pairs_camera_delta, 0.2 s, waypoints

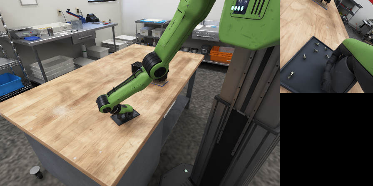R -76 152 888, 8 80 60, 74 -45 50, 0, tips 18 39 106, 20 51 108, 6 44 65, -10 41 58. Base. Camera 606, 0 -84 -54

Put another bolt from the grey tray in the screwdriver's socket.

position x=+0 y=-6 z=-3 rotation rx=+0.0 ry=-0.9 rz=-0.6 thumb thumb_x=+1 thumb_y=+3 thumb_z=-2 index index_x=+1 index_y=-4 index_z=-2 middle middle_x=+0 middle_y=+0 middle_z=+0 ring ring_x=+0 ring_y=+1 ring_z=-1
